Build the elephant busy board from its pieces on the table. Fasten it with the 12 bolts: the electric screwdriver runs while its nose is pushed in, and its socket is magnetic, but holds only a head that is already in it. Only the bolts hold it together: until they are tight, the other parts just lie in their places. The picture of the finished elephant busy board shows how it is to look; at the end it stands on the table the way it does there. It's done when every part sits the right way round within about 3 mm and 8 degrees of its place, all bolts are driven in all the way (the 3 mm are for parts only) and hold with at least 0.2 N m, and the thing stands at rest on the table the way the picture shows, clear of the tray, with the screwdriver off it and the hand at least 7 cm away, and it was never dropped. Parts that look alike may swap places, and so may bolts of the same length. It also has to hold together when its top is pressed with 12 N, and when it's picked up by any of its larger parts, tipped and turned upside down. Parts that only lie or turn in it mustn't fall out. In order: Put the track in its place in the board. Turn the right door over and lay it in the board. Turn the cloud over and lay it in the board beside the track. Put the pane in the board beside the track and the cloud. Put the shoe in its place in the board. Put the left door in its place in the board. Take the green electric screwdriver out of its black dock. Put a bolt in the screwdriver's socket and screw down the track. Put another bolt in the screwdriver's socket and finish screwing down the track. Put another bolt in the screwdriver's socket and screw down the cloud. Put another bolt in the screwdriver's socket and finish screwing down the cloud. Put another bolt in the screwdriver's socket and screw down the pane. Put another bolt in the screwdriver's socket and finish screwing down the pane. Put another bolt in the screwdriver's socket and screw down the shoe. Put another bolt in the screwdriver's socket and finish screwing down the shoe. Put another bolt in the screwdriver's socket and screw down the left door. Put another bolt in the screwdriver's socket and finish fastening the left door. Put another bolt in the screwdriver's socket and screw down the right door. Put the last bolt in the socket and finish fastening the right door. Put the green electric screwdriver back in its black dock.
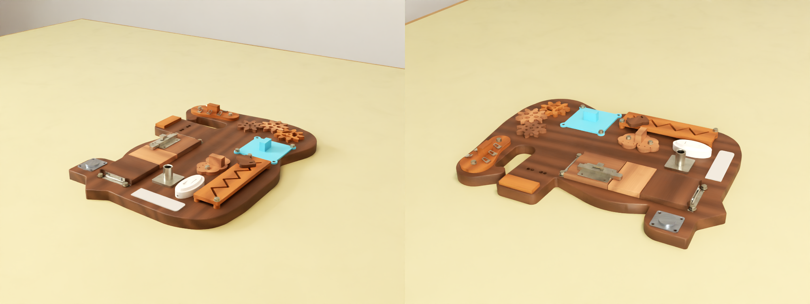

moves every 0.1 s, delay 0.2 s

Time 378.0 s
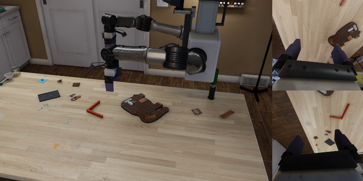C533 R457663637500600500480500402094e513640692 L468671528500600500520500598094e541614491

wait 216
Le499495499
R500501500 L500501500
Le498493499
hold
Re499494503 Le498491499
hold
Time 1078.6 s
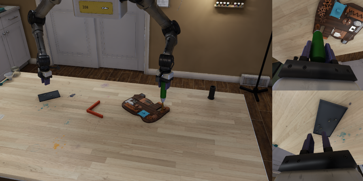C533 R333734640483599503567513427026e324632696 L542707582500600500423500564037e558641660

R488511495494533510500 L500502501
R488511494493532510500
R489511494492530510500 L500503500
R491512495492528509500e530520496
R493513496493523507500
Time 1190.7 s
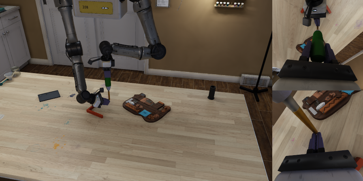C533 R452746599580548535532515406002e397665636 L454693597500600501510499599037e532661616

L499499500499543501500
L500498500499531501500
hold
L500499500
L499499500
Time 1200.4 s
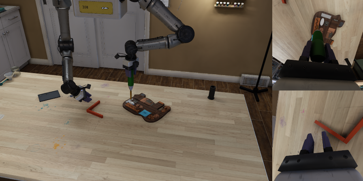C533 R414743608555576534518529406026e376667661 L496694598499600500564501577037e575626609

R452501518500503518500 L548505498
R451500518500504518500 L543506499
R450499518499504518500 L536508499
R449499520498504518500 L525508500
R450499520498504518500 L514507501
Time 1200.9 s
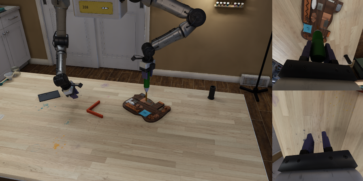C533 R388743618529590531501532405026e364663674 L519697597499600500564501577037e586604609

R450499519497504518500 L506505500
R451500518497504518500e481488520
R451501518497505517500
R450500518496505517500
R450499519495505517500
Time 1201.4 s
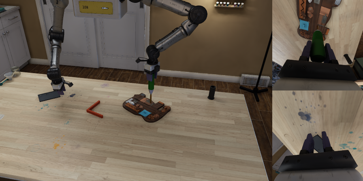C533 R361743628501597525484525404026e355657686 L523700598499600500564500577037e587603610

R451499520495504517500
R453499519495504517500e490487516
R455500517494504516500
R461503514495503514500
R469506511496503510500
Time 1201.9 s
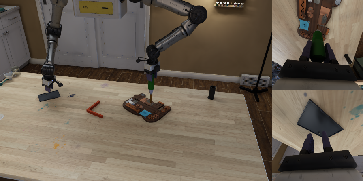C533 R336743637473595516471508405026e349650695 L523700597499600500564500577037e586603610

R481509507497502507500
R490509503
R498507500
R500504499
hold
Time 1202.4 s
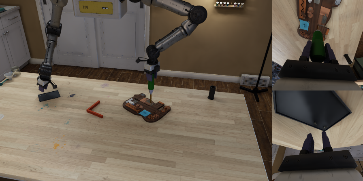C533 R326747641464592513468501405026e350650695 L523700597499600500564500577037e586603610

hold
hold
hold
hold
hold
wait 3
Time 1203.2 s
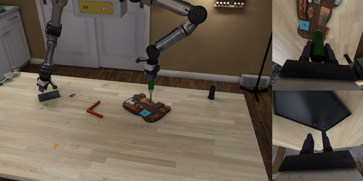C533 R326747641464592513468501405026e350650695 L523700597499600500564500577037e586603610

hold
hold
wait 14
R500501500500497500482 L500499501
R499506499500486500500e490496499 L500502502
R498510498500480500500 L500504502
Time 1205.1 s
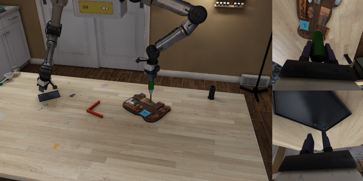C533 R326747641463592513469501405026e350650695 L523700598499600500564500577037e586603610

R498512498500486500500 L500506501
R501511499 L500506500
R502510499 L500504500
R501509500 L501503500
R501506499 L501502499
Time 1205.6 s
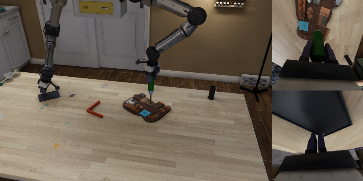C533 R326753640462592506488501401007e348651693 L523703598499600500564500577037e586605610

R501504500500500500493 L500501499
L499500500
L500500500
L501501500
L501501500
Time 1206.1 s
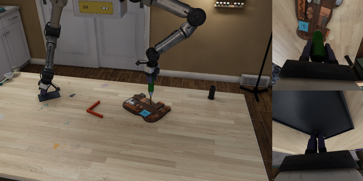C533 R326754640462592505488501401007e349652692 L523705598499600500564500577037e585606610

hold
hold
hold
hold
hold
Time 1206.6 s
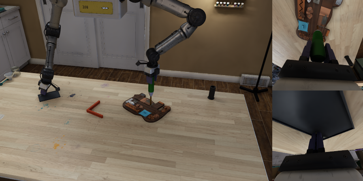C533 R326754640462592505488501401002e349652692 L523705598499600500564500577037e585606611

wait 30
R501499500 L501499500
R501495500
R502489500 L500500501
R505482499500500499500 L497501501
R510478497501499497500e491490510
R517477494503499494500 L502499499
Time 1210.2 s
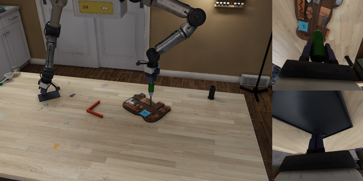C533 R327751640462592505488501401002e348650695 L523706598499600500564500577037e585607611

R527479490504499491500 L504499497
R539483486505498488500 L501499497
R546486484505498485500e500505493 L497499498
R550487482506498484500 L499499501
R551487482506497484500
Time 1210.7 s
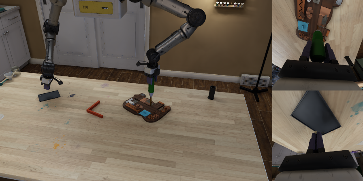C533 R341740635476596511491509401002e346648695 L523706598499600500564500577037e585608611

R554487482505497483500 L502499499
R553489483505497483500e511512484 L500499498
R553492483505497483500 L499499501
R552496482504497483500 L498499503
R552499481504498483500 L500500502
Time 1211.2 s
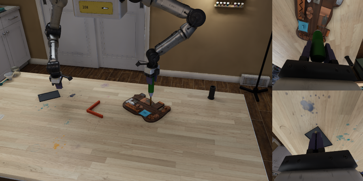C533 R368734626504598520501520402002e351654688 L523706598499600500564500577037e585607611

R551501481504498483500 L501500499
R551501481503497482500 L501501499
R551501483503497482500 L500502500
R551501482503498482500 L499502500
R552503481503498483500
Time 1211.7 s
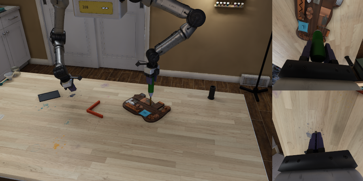C533 R396734617533590528513525404002e364662676 L523706598499600500564500577037e585608611

R553505481502498483500 L499502500
R552508482501499483500
R549512484501499483500
R547514485501499483500 L500502500
R547515484501499483500
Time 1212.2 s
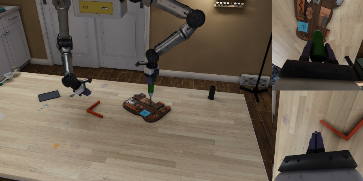C533 R423737608559574533524523406002e379667661 L523707598500600500564500577037e585608611

R545515485501500485500 L500502501
R541514486500500487500
R532511489500500489500
R522506492500500492500 L500502500
R512503496500500496500
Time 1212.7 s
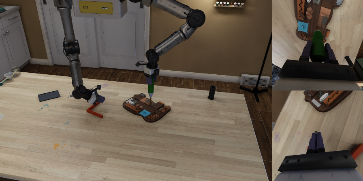C533 R447745600576554535531517406002e394666641 L523707598500600500564500577037e585608611

R505502499
hold
L500502500
hold
L500502501
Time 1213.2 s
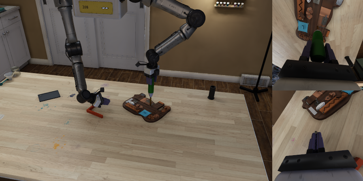C533 R452746598579550535532515406002e397665637 L523707598499600500564500577037e585608611

hold
L500502501
L500503501
hold
hold
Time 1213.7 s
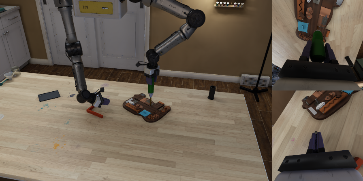C533 R452746598579550535532515406002e397665637 L523707598499600500564501577037e585608611

hold
L500503500
hold
hold
hold
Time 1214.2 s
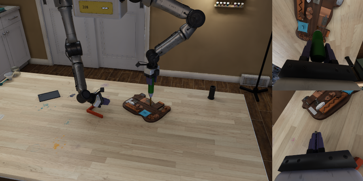C533 R452746598579550535532515406002e397665637 L523708598499600500564501577037e585609611

hold
hold
hold
hold
hold
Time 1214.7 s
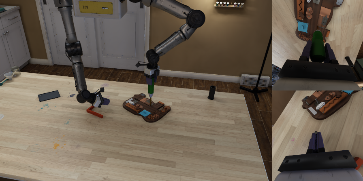C533 R452746598579550535532515406002e397665637 L523708598499600500564501577037e585609611

hold
hold
hold
hold
hold
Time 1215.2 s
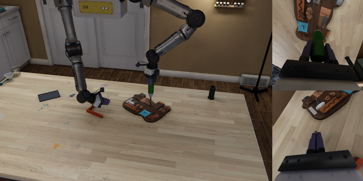C533 R452746598579550535532515406002e397665637 L523708598499600500564501577037e585609611

hold
hold
hold
hold
hold
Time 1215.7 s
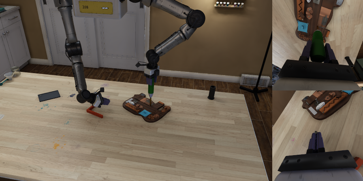C533 R452746598579550535532515406002e397665637 L523708598499600500564501577037e585609611

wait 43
L500500501
L501498501501500500500
L501499492506500500500
L501500481512500501500
L502501476515500501500
L503501477514500501500
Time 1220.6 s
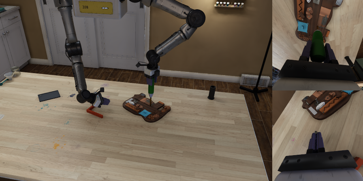C533 R452746598579550535532515406002e397665637 L524708594498600509564494577037e584608608

L504503477513500501500
L504504476513499501500
L504505475514499501500
L503506476513500501500
L502501483509500500500
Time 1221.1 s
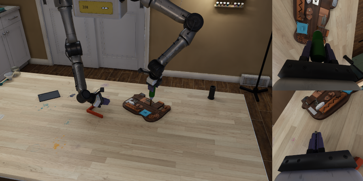C533 R452746598579550535532515406002e397665637 L525710582495593536564475573037e579614601

L500495492503500500500
L501492499
L500490500
L498486500
L495482502499500500500
